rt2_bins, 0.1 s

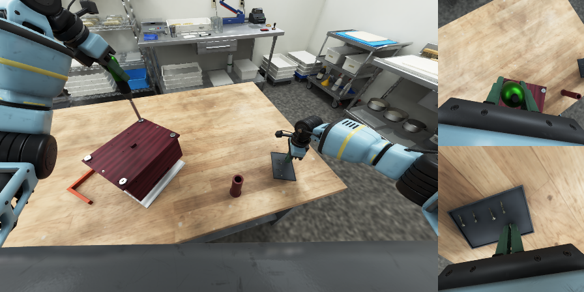R 565 -335 777, -1 0 -100, 97 -24 -1, 4. L 643 305 1141, 37 -20 -90, -50 -87 -1, 32. Base. Camera 170 -1 1350, 64 -1 -76, -1 -100 0

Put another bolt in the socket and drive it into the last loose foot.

0 128 129 128 128 128 128 239 128 128 128 128 128 128 255 128 128 128
